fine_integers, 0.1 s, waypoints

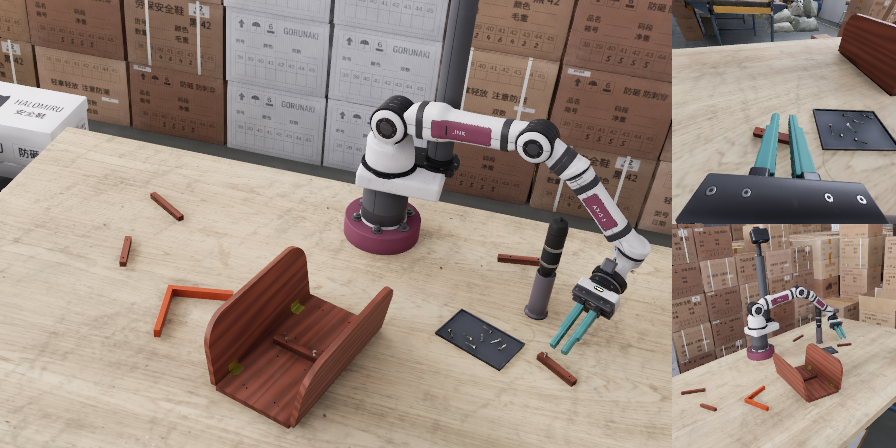R 310 405 61, 79 -42 -45, -47 -88 -1, 13. Camera 1606 227 1195, -79 -16 -59, -25 97 7
30996,40532,6073,24013,-6091,14872,1287

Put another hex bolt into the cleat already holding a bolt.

31497,38598,7073,27525,-6487,9082,1287
